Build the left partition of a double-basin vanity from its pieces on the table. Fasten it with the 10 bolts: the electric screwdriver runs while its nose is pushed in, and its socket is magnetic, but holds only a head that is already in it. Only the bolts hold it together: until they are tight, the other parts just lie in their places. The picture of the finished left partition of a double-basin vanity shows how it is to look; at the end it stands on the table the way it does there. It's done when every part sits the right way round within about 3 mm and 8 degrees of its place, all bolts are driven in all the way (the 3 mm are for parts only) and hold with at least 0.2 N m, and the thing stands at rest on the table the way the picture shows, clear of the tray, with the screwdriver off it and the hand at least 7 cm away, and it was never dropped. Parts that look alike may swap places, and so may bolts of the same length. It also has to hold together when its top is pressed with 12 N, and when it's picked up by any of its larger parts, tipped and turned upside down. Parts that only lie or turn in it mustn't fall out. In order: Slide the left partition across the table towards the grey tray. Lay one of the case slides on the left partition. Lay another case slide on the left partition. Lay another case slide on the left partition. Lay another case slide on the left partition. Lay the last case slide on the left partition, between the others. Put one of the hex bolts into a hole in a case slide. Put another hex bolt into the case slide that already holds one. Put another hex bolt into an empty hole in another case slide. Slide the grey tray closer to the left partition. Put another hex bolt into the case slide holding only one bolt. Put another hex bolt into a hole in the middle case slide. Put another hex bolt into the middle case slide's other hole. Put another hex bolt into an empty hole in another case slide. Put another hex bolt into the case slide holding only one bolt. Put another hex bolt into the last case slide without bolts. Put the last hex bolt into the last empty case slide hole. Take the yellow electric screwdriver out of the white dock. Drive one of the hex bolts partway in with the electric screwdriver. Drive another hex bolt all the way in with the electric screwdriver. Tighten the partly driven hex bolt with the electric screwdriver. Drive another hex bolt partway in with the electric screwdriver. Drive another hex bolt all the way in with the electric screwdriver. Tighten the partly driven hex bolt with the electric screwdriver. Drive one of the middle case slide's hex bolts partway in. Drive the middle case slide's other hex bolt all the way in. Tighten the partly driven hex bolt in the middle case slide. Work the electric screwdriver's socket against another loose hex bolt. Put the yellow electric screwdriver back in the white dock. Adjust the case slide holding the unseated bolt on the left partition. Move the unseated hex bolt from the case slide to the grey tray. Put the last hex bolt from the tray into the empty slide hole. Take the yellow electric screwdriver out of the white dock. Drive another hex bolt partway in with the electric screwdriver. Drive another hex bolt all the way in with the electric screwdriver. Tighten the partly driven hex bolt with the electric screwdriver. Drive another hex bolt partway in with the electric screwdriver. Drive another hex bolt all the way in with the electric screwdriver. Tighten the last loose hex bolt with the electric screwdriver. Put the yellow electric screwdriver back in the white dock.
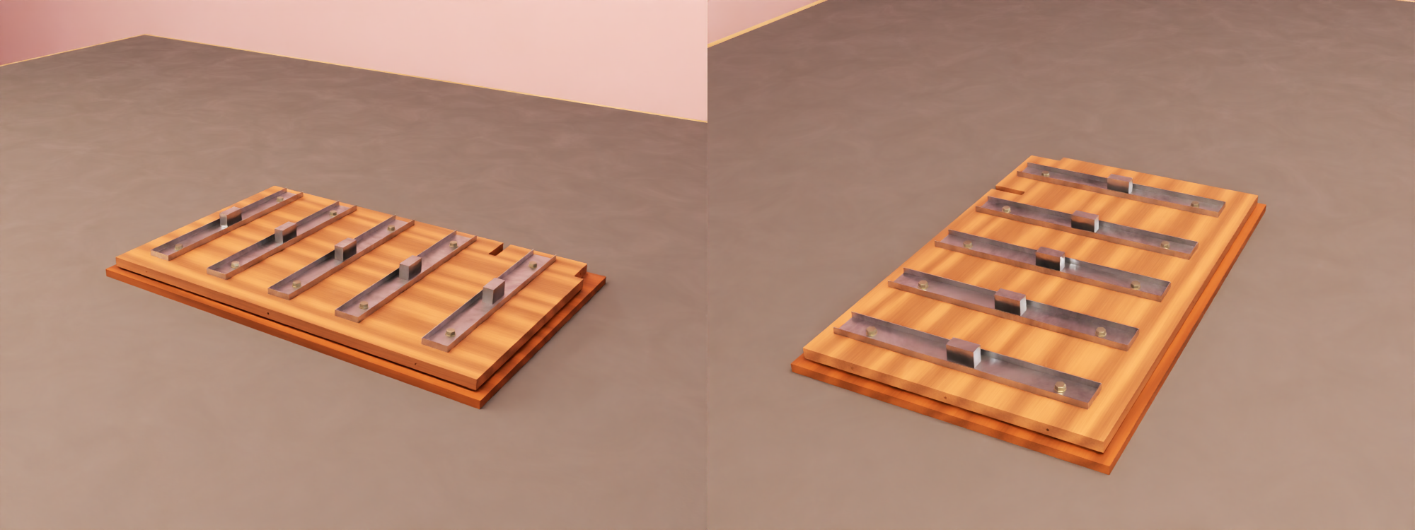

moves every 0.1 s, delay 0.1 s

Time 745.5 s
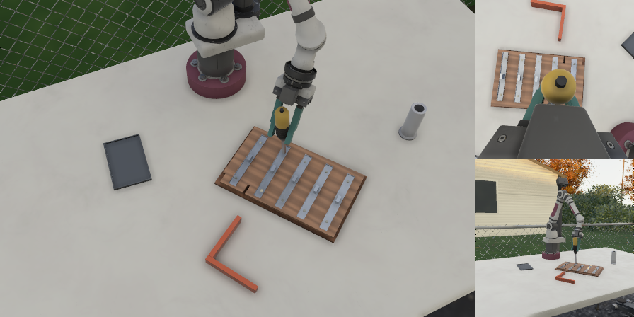C556 R525735423478590462413499549033

R506499508492500504500
R506499508493500503500
R505499507494500502500
R505500506494500502500
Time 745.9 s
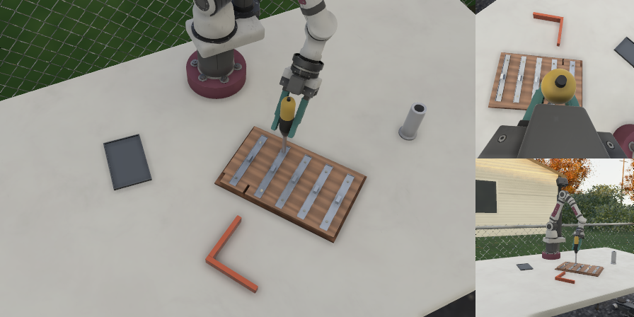C556 R527734427472583452413499549033

R504500505495500501500
R503500503497500500500
hold
R502501501
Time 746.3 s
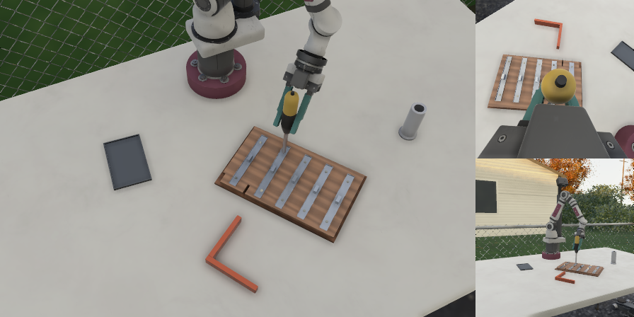C556 R528734429469579447413498549033

hold
hold
hold
hold
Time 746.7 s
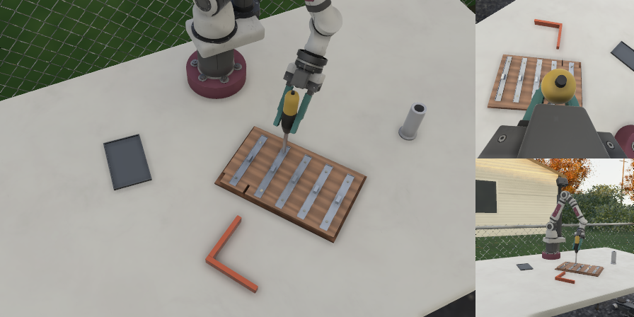C556 R528734429468579447413498549033

hold
hold
hold
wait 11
R500500499500498498500
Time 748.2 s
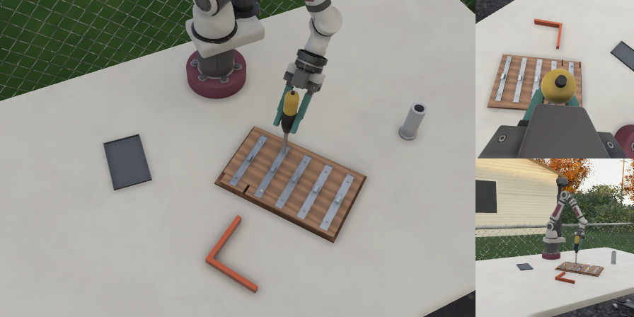C556 R528734429468579447413498549033

R499500499500496498500
R499499500
R500498500499498499500
R501497500
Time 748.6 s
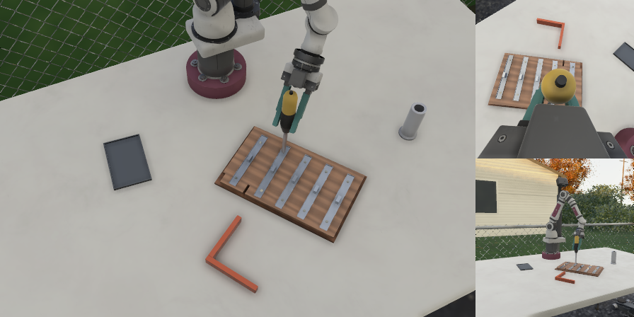C556 R527733429472579446411500546033

R501497500
R500497500
R500497500
R500496500
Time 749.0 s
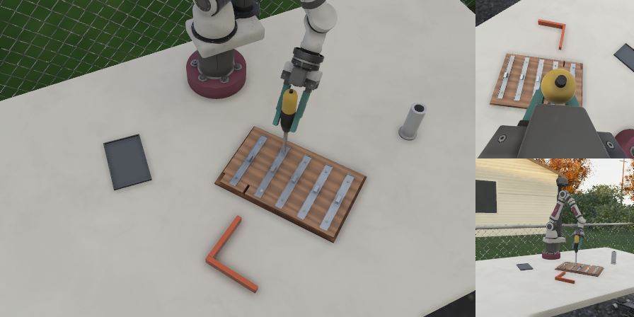C556 R527732429473579445411500545033

R501495500
R500493500
R500491500
R500492500500501500500
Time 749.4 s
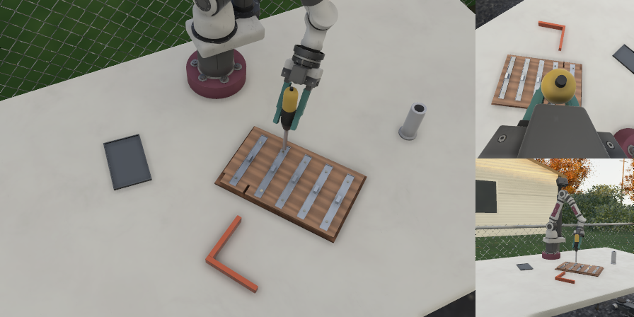C556 R527730429473579445411500545033

R500496500500502501500
R500499499500502501500
R501500499500502500500
R501502499500502500500
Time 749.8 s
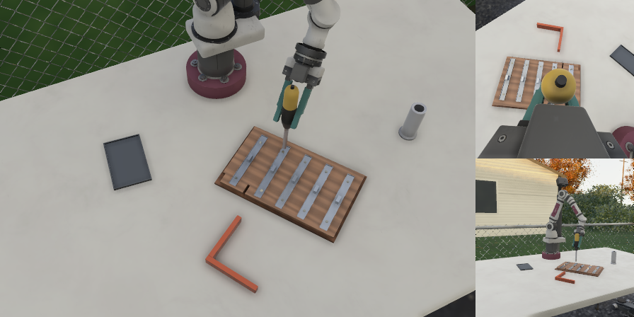C556 R527729429471579446412500547033

R500503500500502500500
hold
R500500500
hold
hold
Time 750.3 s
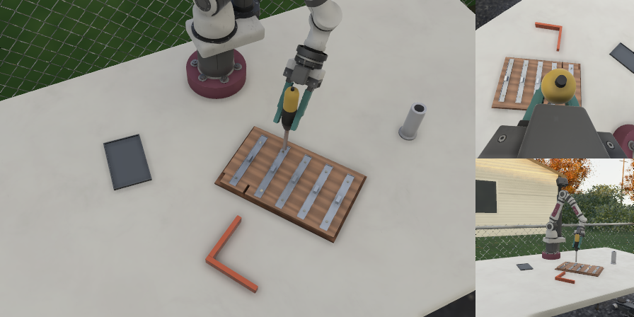C556 R528730428470579447413500549033

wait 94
R500499502
R499499504
R496501505
R494503504
